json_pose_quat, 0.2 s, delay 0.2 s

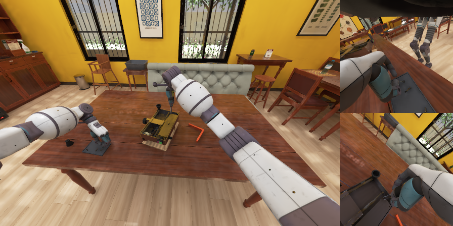R 911 -11 217, -6 -9 -99, 100 0 -6, 22, tips 22 32 152, 33 75 154, 9 73 153. L 674 443 30, -27 0 -96, 29 95 -8, 2, tips 24 -42 133, 27 -74 136, 9 -55 92. Base. Head 0 38. Camera 216 0 662, 79 0 -62, 0 -100 0
{"right": {"position": [0.911, -0.011, 0.217], "rotation": [0.011, 0.704, 0.708, -0.055], "gripper": 0.022, "thumb": [0.022, 0.032, 0.152], "index": [0.033, 0.075, 0.154], "middle": [0.009, 0.073, 0.153]}, "left": {"position": [0.674, 0.443, 0.030], "rotation": [0.134, -0.150, -0.979, 0.022], "gripper": 0.002, "thumb": [0.024, -0.042, 0.133], "index": [0.027, -0.074, 0.136], "middle": [0.009, -0.055, 0.092]}, "base": [0.000, 0.000, 0.000], "head": [0.000, 0.664]}

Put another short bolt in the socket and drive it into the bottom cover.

{"right": {"position": [0.911, -0.010, 0.219], "rotation": [0.012, 0.704, 0.708, -0.059], "gripper": 0.007, "thumb": [0.023, 0.052, 0.147], "index": [0.031, 0.065, 0.150], "middle": [0.009, 0.065, 0.150]}, "left": {"position": [0.674, 0.443, 0.029], "index": [0.026, -0.074, 0.136]}, "head": [-0.002, 0.666]}
